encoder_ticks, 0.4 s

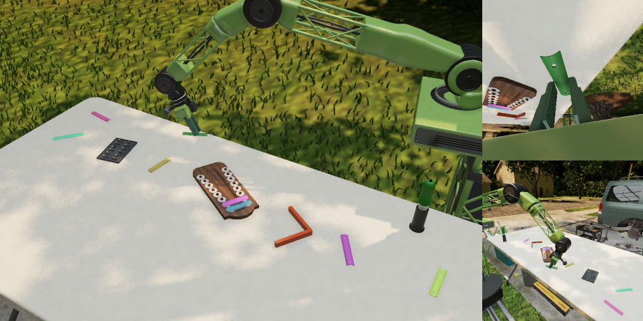R joints -10 72 65 5 69 -8, 954 176 56, -45 0 -89, 24 -96 -12, 22. Torso joints 791. Base. Camera 235 1655 1123, 28 -76 -59, -94 -35 1
1934,2870,2788,2099,2839,1953,22,791,0,0,2048

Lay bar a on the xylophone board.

1922,2841,2859,2063,2800,1815,16,791,0,0,2048
